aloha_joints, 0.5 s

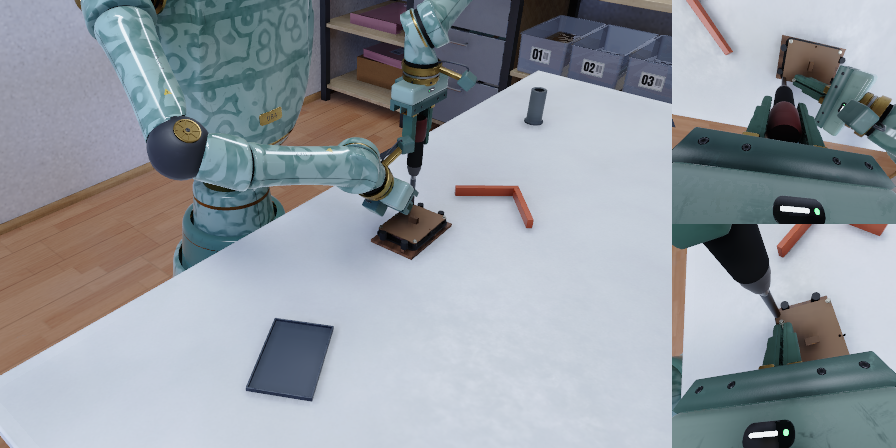R joints 61 20 -89 85 -108 42 -48, 434 74 802, 0 71 -71, 100 0 0, 2. L joints 98 31 -105 110 -122 91 53, 427 109 925, 0 0 -100, 1 -100 0, 34. Torso joints 331. Base. Camera 1022 -780 1446, -55 62 -55, 75 67 0
[1.703, 0.537, -1.828, 1.914, -2.124, 1.595, 0.921, 0.31, 1.072, 0.348, -1.559, 1.481, -1.888, 0.733, -0.830, 0.02, 0.331, 0.000, 0.000, 0.000]

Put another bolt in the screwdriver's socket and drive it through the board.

[1.692, 0.541, -1.827, 1.910, -2.126, 1.582, 0.918, 0.22, 1.072, 0.346, -1.559, 1.477, -1.886, 0.734, -0.832, 0.00, 0.330, 0.000, 0.000, 0.000]
